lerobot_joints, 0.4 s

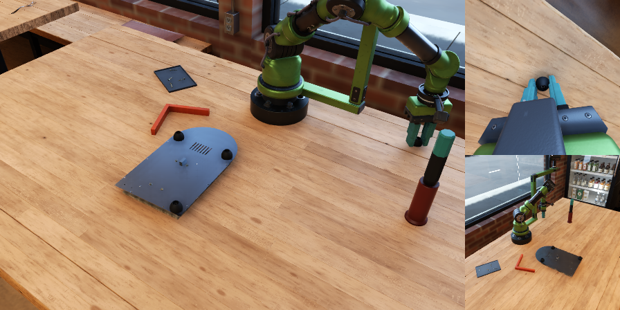R joints -53 48 59 112 -70 62 -96, -57 388 21, 0 0 -100, -64 77 0, 27. Camera 968 527 720, -63 -45 -63, -58 81 0
{"j1.pos": -53.1, "j2.pos": 47.8, "j3.pos": 58.8, "j4.pos": 112.0, "j5.pos": -69.9, "j6.pos": 61.6, "j7.pos": -96.0, "grip.pos": 29}

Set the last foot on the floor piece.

{"j1.pos": -38.3, "j2.pos": 37.7, "j3.pos": 64.9, "j4.pos": 118.1, "j5.pos": -61.2, "j6.pos": 62.5, "j7.pos": -93.5, "grip.pos": 0}
